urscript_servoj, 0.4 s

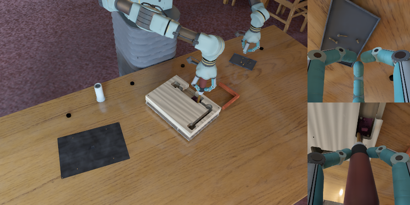R joints 101 -5 -118 42 -89 94 109, 624 9 174, 0 1 -100, 9 100 1, 25, tips 0 -22 144, 21 12 145, -14 8 143. L joints 88 76 -106 97 -118 85 173, 414 498 59, 0 0 -100, -100 6 0, 9, tips 0 12 132, 11 -6 133, -11 -6 132. Torso joints 332. Base. Camera 1208 -554 1002, -56 30 -77, 45 89 1
servoj([1.7560, -0.0834, -2.0604, 0.7417, -1.5543, 1.6441, 1.8970]) # right
rq_move(209) # right
set_thumb([0.000, -0.022, 0.144]) # right
set_index([0.021, 0.012, 0.145]) # right
set_middle([-0.014, 0.008, 0.143]) # right
servoj([1.5331, 1.3307, -1.8507, 1.6952, -2.0570, 1.4900, 3.0192]) # left
rq_move(239) # left
set_thumb([0.000, 0.012, 0.132]) # left
set_index([0.011, -0.006, 0.133]) # left
set_middle([-0.011, -0.006, 0.132]) # left
set_torso([0.332])
set_base([0.000, 0.000, 0.0000])

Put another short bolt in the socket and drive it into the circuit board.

servoj([1.7343, -0.0830, -2.0615, 0.7424, -1.5579, 1.6229, 1.9059]) # right
rq_move(235) # right
set_thumb([-0.002, 0.001, 0.132]) # right
set_index([-0.011, -0.006, 0.123]) # right
set_middle([0.010, -0.005, 0.125]) # right
servoj([1.5335, 1.3279, -1.8507, 1.6911, -2.0557, 1.4913, 3.0171]) # left
set_index([0.011, -0.006, 0.132]) # left
set_middle([-0.011, -0.007, 0.132]) # left
set_base([0.000, 0.000, -0.0002])
